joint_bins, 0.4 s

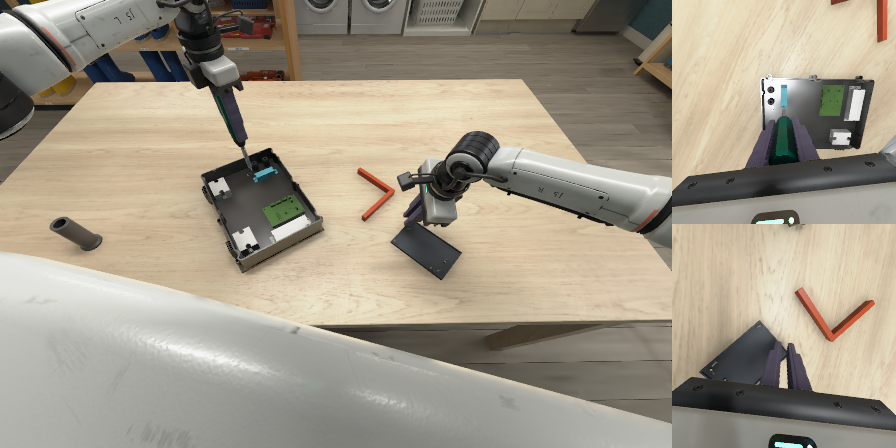R joints 76 27 -97 87 -108 64 -39, 527 -75 45, 19 15 -97, 95 22 22, 11. L joints 88 45 -85 64 -93 93 -16, 574 368 184, 0 -1 -100, -57 -82 1, 29. Torso joints 374. Base. Camera 138 17 569, 53 13 -84, 24 -97 0

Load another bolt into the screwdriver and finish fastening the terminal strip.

132 120 122 119 132 143 113 21 128 128 128 128 128 128 128 0 128 128 128 128
